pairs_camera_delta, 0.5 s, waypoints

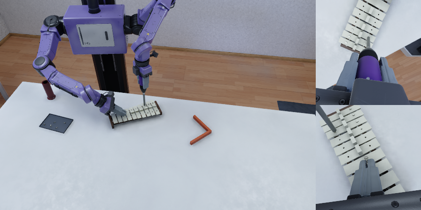R -181 42 1344, 75 45 48, 2 71 -70, 2. L -74 -108 1290, -1 71 71, -59 -57 57, 37. Base. Camera 1040, -1 -70 -72

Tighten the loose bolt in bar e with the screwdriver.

R: position x=+1 y=+3 z=+3 rotation rx=+0.1 ry=-0.3 rz=+0.2 grip=-2 | L: position x=-2 y=+3 z=-1 rotation rx=+0.0 ry=+0.2 rz=-0.2 grip=-10 | base forward=+0 left=+0 turn_left=+0.0
